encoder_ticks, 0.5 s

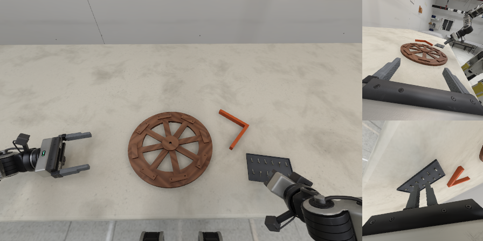R joints 52 72 -121 139 -14 -76 -44, 271 -284 50, 60 -15 -78, 49 84 21, 16. L joints 13 63 -53 66 -9 76 -134, 355 308 65, 27 -96 -11, -96 -27 0, 109. Torso joints 441. Base. Head 0 53. Camera 114 0 545, 60 0 -80, 0 -100 0
2644,2869,667,3633,1890,1178,1549,16,2193,2765,1443,2801,1945,2911,527,109,441,0,0,2048,2049,2651

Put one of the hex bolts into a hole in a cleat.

2545,2791,625,3578,1668,1043,1431,11,2193,2766,1443,2802,1946,2910,527,109,440,0,0,2048,2048,2651
